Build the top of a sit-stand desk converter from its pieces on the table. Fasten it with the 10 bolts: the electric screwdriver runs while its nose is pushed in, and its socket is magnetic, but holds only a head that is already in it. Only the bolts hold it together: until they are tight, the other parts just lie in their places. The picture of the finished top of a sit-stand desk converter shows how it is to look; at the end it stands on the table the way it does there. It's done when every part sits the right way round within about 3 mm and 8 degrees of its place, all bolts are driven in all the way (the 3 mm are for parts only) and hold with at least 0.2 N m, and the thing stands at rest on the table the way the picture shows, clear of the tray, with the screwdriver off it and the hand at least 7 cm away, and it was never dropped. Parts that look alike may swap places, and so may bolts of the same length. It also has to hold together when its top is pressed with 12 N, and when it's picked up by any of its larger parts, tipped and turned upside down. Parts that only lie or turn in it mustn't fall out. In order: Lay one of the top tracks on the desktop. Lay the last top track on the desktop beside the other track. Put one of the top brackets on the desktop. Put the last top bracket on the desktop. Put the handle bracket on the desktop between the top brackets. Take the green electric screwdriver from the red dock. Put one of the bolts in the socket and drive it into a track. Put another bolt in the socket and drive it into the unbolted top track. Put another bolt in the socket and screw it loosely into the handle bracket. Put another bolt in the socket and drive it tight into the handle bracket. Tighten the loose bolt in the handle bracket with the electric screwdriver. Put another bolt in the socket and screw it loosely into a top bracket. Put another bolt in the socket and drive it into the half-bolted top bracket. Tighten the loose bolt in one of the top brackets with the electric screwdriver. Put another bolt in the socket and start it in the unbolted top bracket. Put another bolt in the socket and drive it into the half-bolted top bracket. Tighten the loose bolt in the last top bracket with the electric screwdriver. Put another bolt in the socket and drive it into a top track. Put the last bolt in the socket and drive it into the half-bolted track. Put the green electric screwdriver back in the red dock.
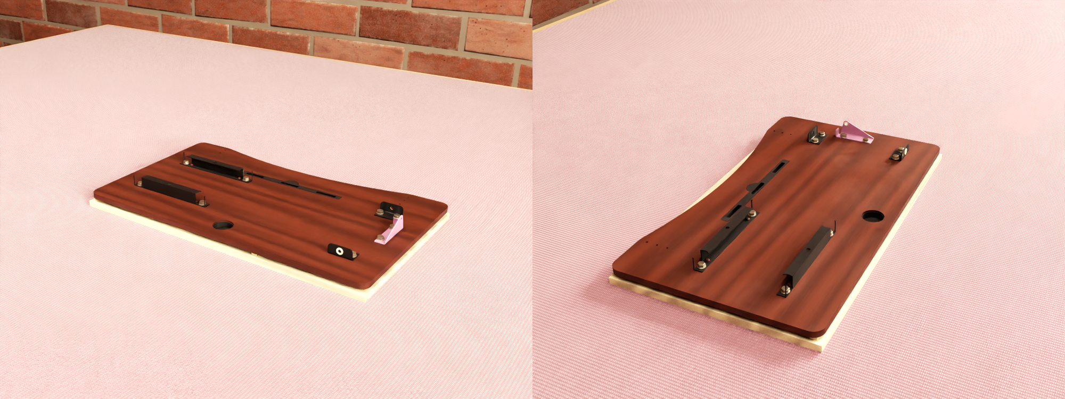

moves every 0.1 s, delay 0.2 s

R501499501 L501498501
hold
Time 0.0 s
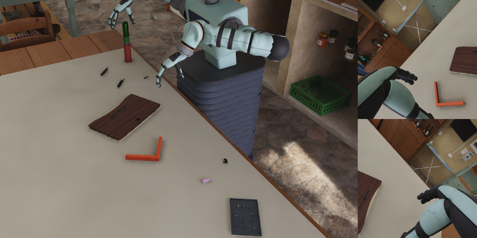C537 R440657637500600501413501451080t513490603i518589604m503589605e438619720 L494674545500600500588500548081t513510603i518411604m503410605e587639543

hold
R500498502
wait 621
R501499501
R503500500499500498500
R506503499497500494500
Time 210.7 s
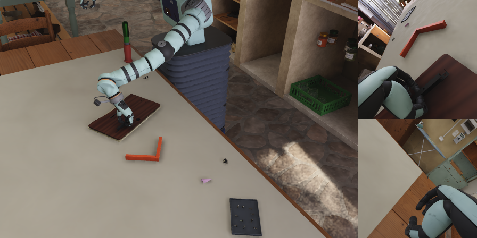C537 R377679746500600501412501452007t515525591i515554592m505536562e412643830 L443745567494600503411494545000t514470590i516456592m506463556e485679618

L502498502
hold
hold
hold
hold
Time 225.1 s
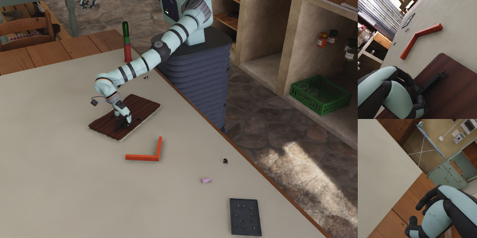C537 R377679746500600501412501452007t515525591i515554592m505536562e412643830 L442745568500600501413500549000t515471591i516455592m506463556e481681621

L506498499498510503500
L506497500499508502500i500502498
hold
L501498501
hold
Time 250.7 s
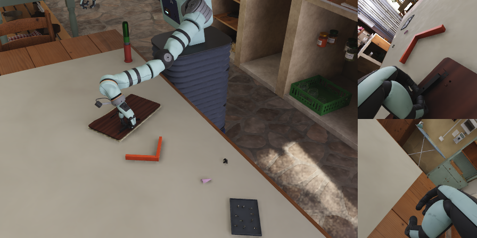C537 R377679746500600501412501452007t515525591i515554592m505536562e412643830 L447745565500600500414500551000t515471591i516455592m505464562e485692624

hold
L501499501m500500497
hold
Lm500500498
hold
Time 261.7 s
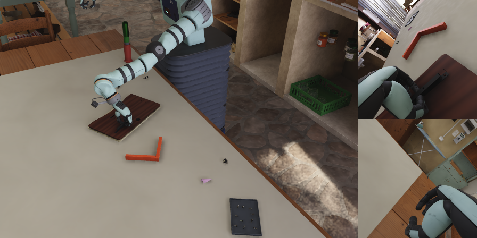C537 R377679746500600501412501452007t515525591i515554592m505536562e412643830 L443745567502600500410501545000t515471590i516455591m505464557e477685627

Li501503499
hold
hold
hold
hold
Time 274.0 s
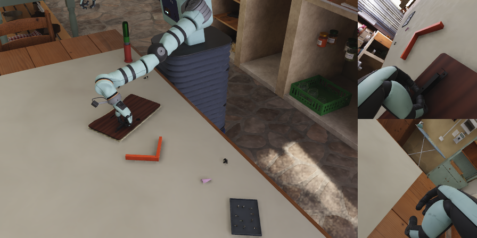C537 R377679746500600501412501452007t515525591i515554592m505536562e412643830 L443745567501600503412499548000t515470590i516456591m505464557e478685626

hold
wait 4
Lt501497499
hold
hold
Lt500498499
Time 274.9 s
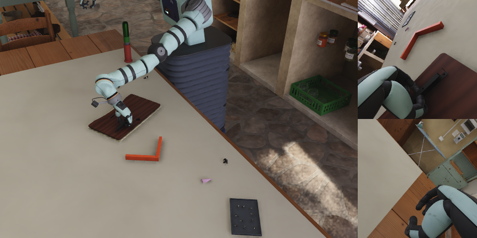C537 R377679746500600501412501452007t515525591i515554592m505536562e412643830 L443745567501600503412499548000t515470591i516456591m505464557e478685626

hold
hold
hold
hold
hold
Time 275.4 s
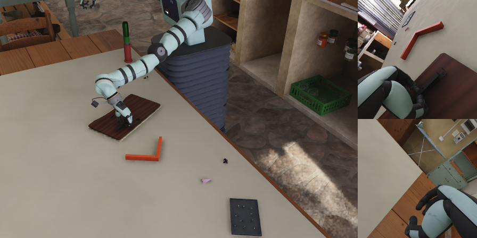C537 R377679746500600501412501452007t515525591i515554592m505536562e412643830 L443745567501600503412499548000t515470591i516456591m505464557e478685626

hold
L502497501499500499500
hold
L502497502501499499500
L503497502
Le492490503
Lt500497499
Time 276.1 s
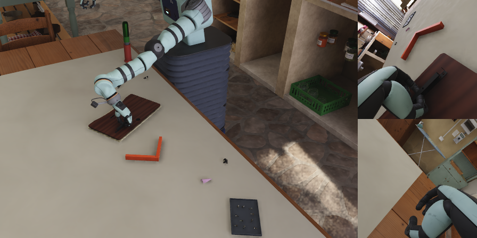C537 R377679746500600501412501452007t515525591i515554592m505536562e412643830 L443745567502600504412500547000t515470591i516456591m505464557e475682627

hold
hold
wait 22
Lt500499499i500500499
Lt499504499i499493500m500500502
Lt499508500i498488500m500499503
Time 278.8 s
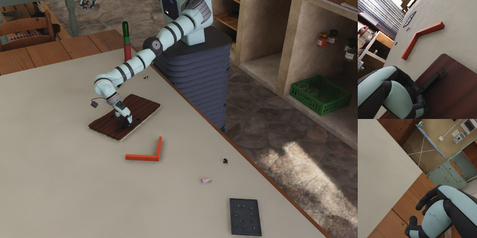C537 R377679746500600501412501452007t515525591i515554592m505536562e412643830 L443745567503600504412501547000t515470591i516456591m505464557e473679628

Lt499509501i498488500m500499503
Lt500507501i499493500m500499503
Lt500503500m500500503
Lm500501502
hold
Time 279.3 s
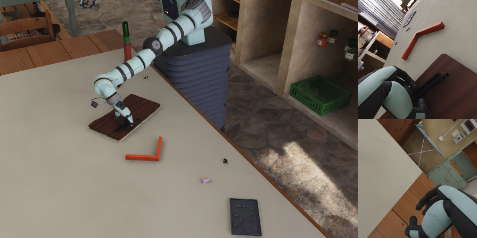C537 R377679746500600501412501452007t515525591i515554592m505536562e412643830 L443745567503600504412501547013t514478591i514443591m505463560e473679628

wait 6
L502498502
L501497502
L501496503e500502500
L501494503e505507497
L501489503
L502484503
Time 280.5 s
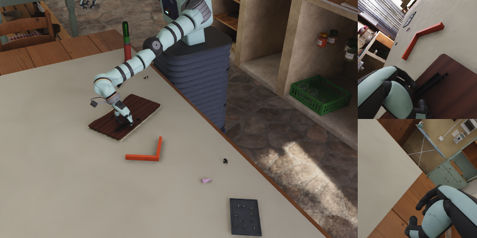C537 R377679746500600501412501452007t515525591i515554592m505536562e412643830 L442744568503600504412500547014t514479591i514442591m505464562e473679628

L504482502
L504482502
L502485502
L502489502
hold
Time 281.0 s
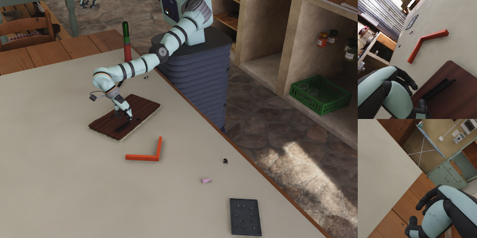C537 R377679746500600501412501452007t515525591i515554592m505536562e412643830 L442736568502600504412500547014t514479591i514442591m505464562e479685625

L502497501
hold
hold
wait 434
L502498501500502500500t500499500i500501500
L501498499499504501500t500496499i500503499m500500499
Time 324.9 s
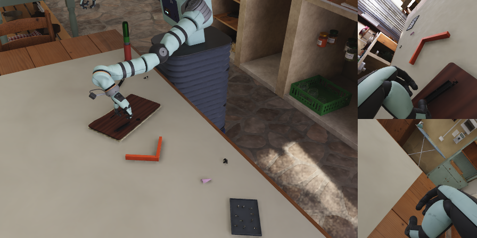C537 R377679746500600501412501452007t515525591i515554592m505536562e412643830 L442734568503600504412501547014t514479591i514442591m505464562e480685624

L501498497498506503500t501494498i501505498m500500497
L501497496498509503500t500499500i500500501m500500501
L501497496498511503500t500502501m500500501
L502497496498509503500
L501498497499506503500i500499500
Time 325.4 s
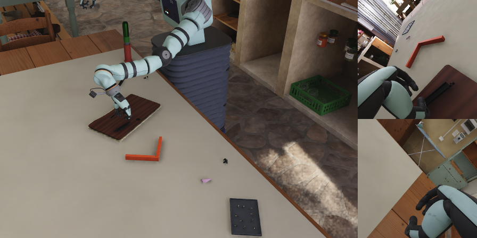C537 R377679746500600501412501452007t515525591i515554592m505536562e412643830 L442734566500600501417499556008t515475589i515446590m505464561e484689623

hold
hold
hold
L502498501
hold
hold
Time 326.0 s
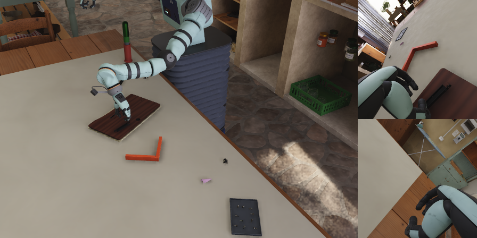C537 R377679746500600501412501452007t515525591i515554592m505536562e412643830 L442734564496600500423497563012t514478591i514443592m505464562e488692622

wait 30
L501500501
L501502500
L500506500499500500500
L500510499
L500512499
L499513499
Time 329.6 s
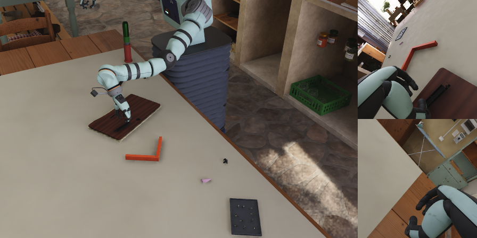C537 R377679746500600501412501452007t515525591i515554592m505536562e412643830 L441736564496600499423498563012t514478591i514443592m505464562e488692622

L500512499
L501509500
L501505501
L502502501
hold
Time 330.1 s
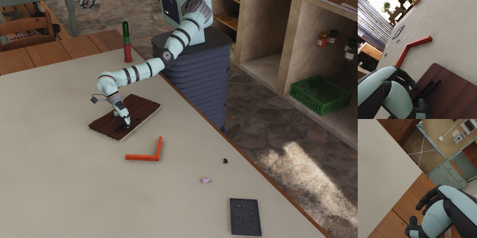C537 R377679746500600501412501452007t515525591i515554592m505536562e412643830 L441743563497600499423498563012t514478591i514443592m505464562e485690623

hold
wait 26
L501500502
L501502502500499498500
L501501501
L501499501
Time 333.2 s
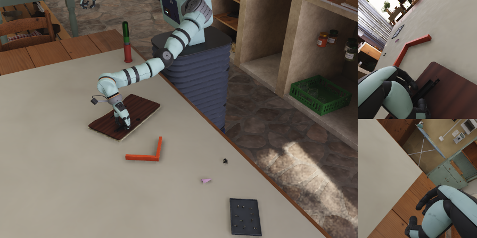C537 R377679746500600501412501452007t515525591i515554592m505536562e412643830 L441744563496600499423498563012t514478591i514443592m505464562e485690623

L502499501
hold
L502500502
hold
hold
L502499501i499499501
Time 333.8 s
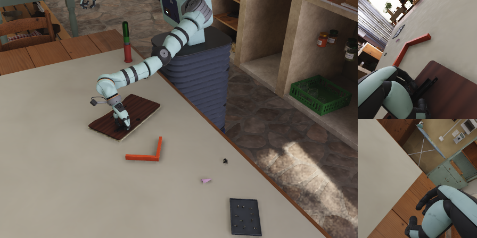C537 R377679746500600501412501452007t515525591i515554592m505536562e412643830 L440745563498600499422500563012t514478591i515444591m505464562e482688624

Le497503504
Lt500495500i500504501
hold
Li500505500
Li500505500
Lt500499500i500505500
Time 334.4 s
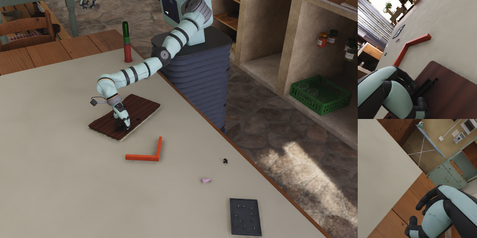C537 R377679746500600501412501452007t515525591i515554592m505536562e412643830 L441745563498600499422499563006t514474591i515447592m505464562e482690625

L501498502t500499500i500504501
L501500502t500498500
Lt500500499i500501499
Lt501498498i501503498m500500498
L502500501t501497497i501504497m500500497
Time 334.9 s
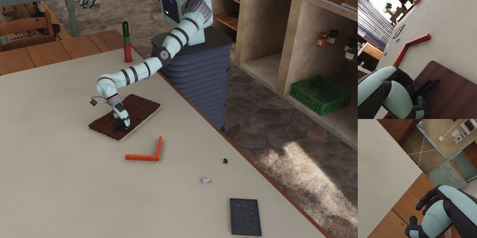C537 R377679746500600501412501452007t515525591i515554592m505536562e412643830 L440745563498600499422500562003t514473591i515451592m505464562e482690625

Li501504498
Lt500495499i500505499m500500497
hold
Lm500500497
Li501504498
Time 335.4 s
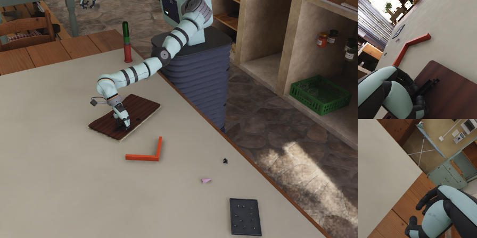C537 R377679746500600501412501452007t515525591i515554592m505536562e412643830 L440746563498600499422499563002t515472589i515452591m505464558e482690625

Lm500500497
Lt501496498
Lm500500498
Lm500499498
hold
L501496502m500499499
L502492501
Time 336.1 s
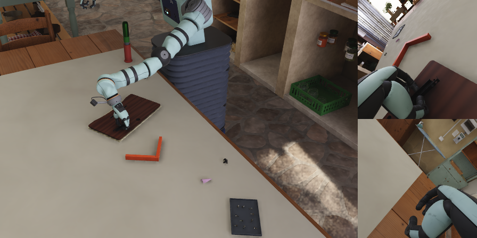C537 R377679746500600501412501452007t515525591i515554592m505536562e412643830 L441745563498600499422499563002t515472590i516452591m505463553e482690625

L502485501
L502479502
L502477501
L502477501i501505498
L502481501
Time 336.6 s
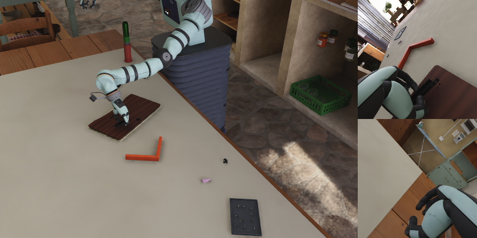C537 R377679746500600501412501452007t515525591i515554592m505536562e412643830 L441739563498600499422499563002t515472590i516452591m505462553e484691624

L502487501t500495499
L501493501
L501496501i500505497
hold
Lt501495498
